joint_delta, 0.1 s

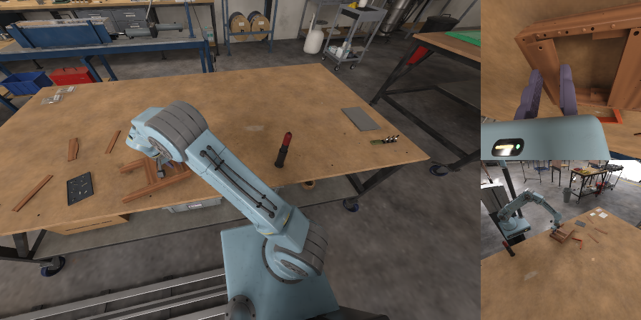R joints -49 48 -6 82 -27 66 16, 488 388 84, 6 -22 -97, -28 93 -22, 25. Torso joints 455. Base. Camera 13 170 675, 60 -12 -79, -20 -98 0

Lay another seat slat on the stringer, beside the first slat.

R501503500504504490505491 B500500500
